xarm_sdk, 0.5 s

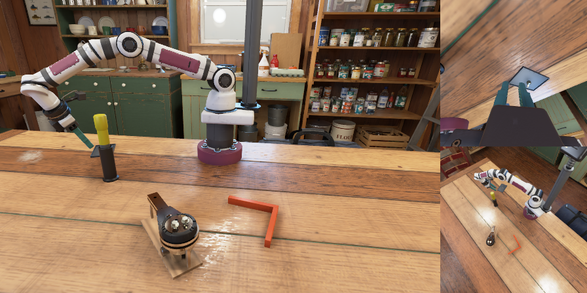R 117 -451 73, -48 15 -86, -60 -77 21, 19. Camera 861 99 395, -92 -10 -38, -12 99 1
arm.set_servo_cartesian([116.7, -451.2, 73.4, 166.6, 27.4, -44.4])
arm.set_gripper_position(207)

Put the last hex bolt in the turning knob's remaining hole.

arm.set_servo_cartesian([27.0, -461.0, 53.7, 178.5, 31.0, -36.0])
